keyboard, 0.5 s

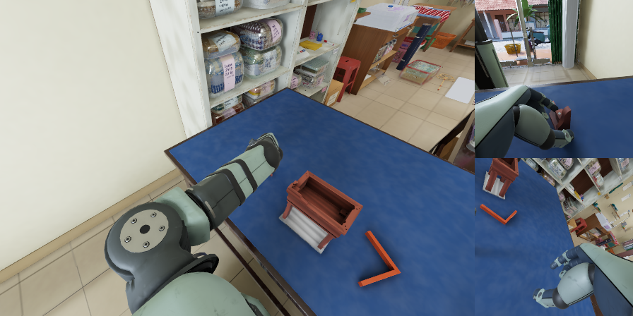R 683 355 -138, -1 100 0, 6 0 100, 26, tips 13 13 105, 12 66 106, 5 36 62, -8 34 55. L -24 652 489, -60 71 38, 53 0 85, 23, tips 13 -15 105, 13 -63 106, 5 -37 62, -8 -34 55. Base. Head 48 48. Camera 1437, 0 74 67, 100 0 0

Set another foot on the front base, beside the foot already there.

L> x23 thumb 1 -8 -2 index 1 9 -2
